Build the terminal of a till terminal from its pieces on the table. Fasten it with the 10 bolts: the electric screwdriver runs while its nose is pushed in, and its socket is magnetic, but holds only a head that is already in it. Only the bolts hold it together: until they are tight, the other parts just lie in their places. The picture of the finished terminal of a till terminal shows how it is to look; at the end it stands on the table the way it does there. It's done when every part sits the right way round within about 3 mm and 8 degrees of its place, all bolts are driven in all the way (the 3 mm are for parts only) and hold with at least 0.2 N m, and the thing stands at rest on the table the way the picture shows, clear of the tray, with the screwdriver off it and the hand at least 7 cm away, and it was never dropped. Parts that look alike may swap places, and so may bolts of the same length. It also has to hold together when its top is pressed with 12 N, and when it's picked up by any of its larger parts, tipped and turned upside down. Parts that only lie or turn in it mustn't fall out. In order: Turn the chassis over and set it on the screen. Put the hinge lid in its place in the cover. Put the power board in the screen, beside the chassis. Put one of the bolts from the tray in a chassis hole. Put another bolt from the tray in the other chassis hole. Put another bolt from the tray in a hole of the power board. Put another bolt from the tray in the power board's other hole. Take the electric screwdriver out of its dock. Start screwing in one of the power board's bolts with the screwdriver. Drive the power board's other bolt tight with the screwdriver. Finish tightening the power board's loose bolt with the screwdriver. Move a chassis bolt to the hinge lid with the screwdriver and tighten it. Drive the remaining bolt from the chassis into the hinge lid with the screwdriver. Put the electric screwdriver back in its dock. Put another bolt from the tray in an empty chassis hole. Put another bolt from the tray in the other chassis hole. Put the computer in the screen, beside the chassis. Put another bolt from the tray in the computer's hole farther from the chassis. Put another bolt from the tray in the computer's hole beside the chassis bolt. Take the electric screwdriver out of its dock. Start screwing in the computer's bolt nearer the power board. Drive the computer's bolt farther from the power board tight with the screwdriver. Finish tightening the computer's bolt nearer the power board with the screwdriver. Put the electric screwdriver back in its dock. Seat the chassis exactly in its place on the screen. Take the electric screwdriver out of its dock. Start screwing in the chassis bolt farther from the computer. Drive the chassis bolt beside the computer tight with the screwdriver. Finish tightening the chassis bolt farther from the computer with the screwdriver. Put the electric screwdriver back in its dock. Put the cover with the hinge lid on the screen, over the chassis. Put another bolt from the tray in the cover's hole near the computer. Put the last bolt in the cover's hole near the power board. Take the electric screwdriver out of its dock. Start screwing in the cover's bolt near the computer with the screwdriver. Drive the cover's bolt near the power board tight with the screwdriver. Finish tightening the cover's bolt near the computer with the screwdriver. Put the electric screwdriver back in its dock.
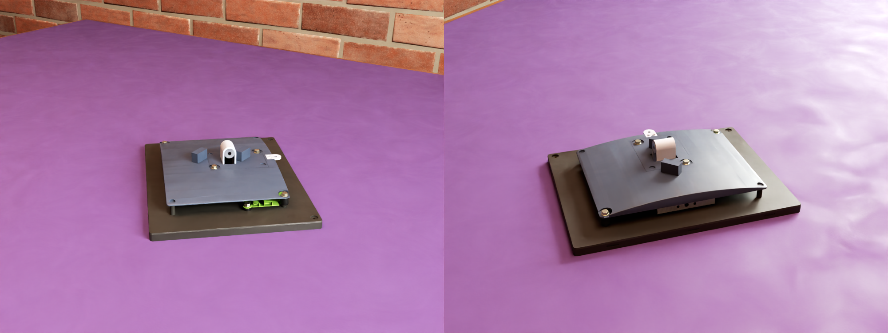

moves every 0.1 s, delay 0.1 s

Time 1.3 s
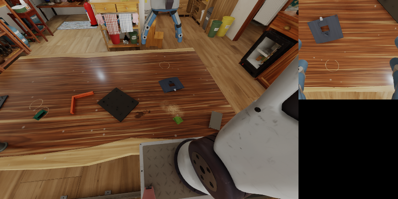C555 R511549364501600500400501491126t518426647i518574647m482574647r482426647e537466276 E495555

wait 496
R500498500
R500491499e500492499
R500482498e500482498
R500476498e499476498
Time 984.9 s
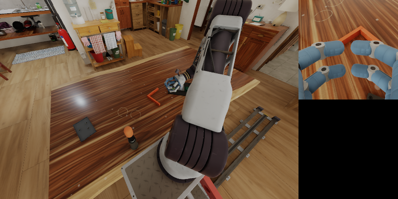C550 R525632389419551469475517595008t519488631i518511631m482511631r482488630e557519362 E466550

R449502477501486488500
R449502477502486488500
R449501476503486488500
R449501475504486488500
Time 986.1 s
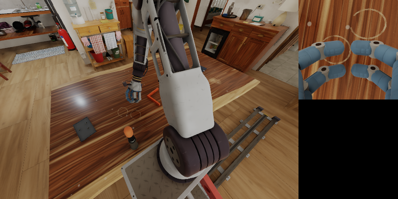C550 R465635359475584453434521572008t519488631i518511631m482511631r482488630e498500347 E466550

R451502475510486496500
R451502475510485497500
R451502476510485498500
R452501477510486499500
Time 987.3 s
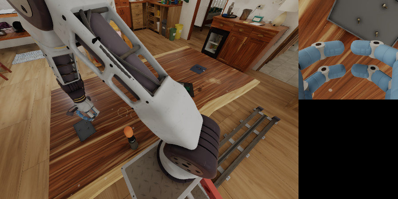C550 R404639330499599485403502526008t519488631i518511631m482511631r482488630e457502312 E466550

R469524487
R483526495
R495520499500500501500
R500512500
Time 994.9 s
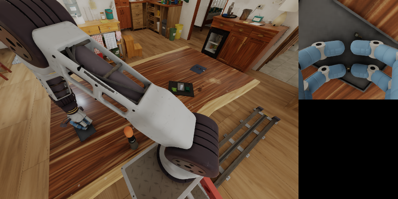C550 R390655325499599486403502523006t519489630i518511631m482511631r482489631e444518311 E466550

Rt500504500i500495500m500495500r500505500
Rt500504500i500496500m500500499r500500499
Rt500500499i500498498m500497498r500504498
R500501500t500500498i500497497m500496497r500504497
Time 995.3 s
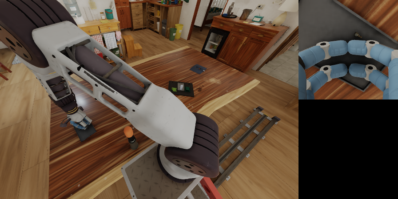C550 R390655325499599486403502523000t519493631i518506631m482508631r482491631e444518311 E466550

hold
Rt500501499
Ri500498499
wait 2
R500500500
R500498500
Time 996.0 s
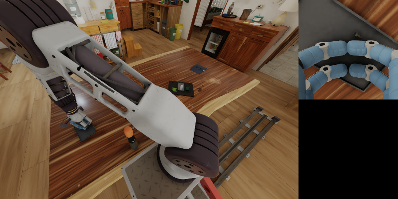C550 R390655325499599486403502523000t519492630i518506630m482508631r482491631e444518311 E466550

R500495500
R500493500
R500494500
hold
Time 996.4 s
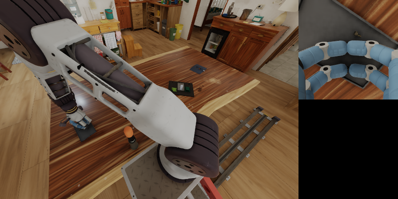C550 R390653325499599486403502523000t519492630i518506630m482508631r482491631e444516311 E466550

hold
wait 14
R500502500
R500504501
R500504500
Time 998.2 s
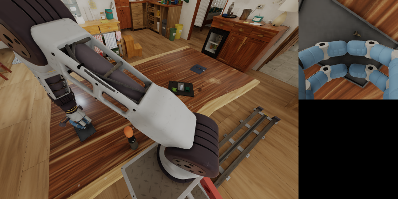C550 R390653326499599486403502523000t519492630i518506630m482508631r482491631e444517311 E466550

R500502500
hold
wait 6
R500501500
R500502500
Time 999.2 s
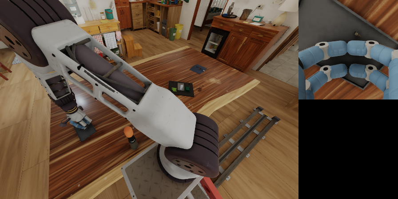C550 R390654326499599486403502523000t519492630i518506630m482508631r482491631e444517311 E466550

hold
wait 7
R500501500
R500502500
hold
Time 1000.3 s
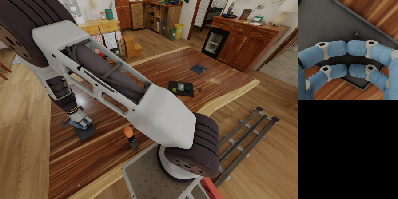C550 R390655326499599486403502523000t519492630i518506630m482508631r482491631e444517311 E466550

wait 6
Rm500496498
Rt500499500i500500499m500498499r500503498
Rt500497500i500503500m500501499r500500499
Rt500496501i500506501m500503500r500497500
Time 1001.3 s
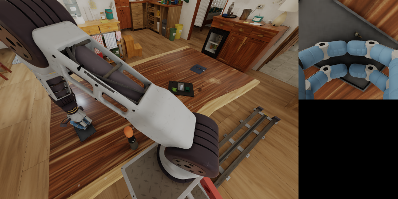C550 R390655326499599486403502523000t519491630i518507629m482509630r482491631e444518311 E466550

Rm500504500r500497500
Rt500498501i500504501
hold
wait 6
R500498499
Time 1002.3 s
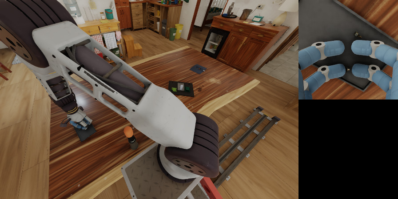C550 R390655326499599486403502523008t519488631i518512631m482512631r482488631e444518311 E466550

R500495499
R500492499
R501491500
R501491500
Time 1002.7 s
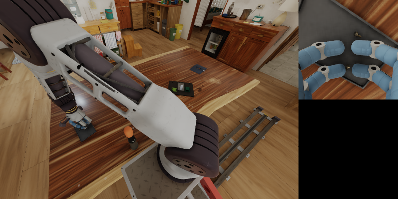C550 R390652325499599486403502523008t519488631i518512631m482512631r482488631e445515311 E466550

R500491500e500492498
R499493500
R499495501
hold
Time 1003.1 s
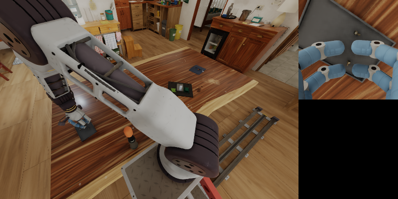C550 R390652326499599486403502523008t519488631i518512631m482512631r482488631e445516311 E466550

hold
hold
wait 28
R500497500
R500491499
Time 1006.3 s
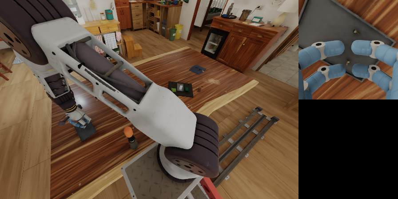C550 R390651326499599486403502523008t519488631i518512631m482512631r482488631e445516311 E466550

R502485497500498500500m500499500
R506480493500496500500
R511483487501492501500
R515491481501488501500
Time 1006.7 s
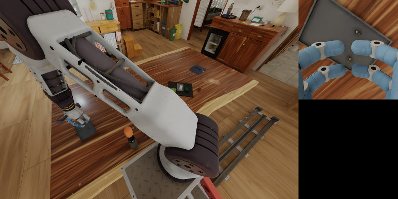C550 R391645324499599487402501519008t519488631i518512631m482512630r482488631e449509308 E466550

R516504480501487501500
R514515484501492500500
R509520490500497500500
R504518496500499500500
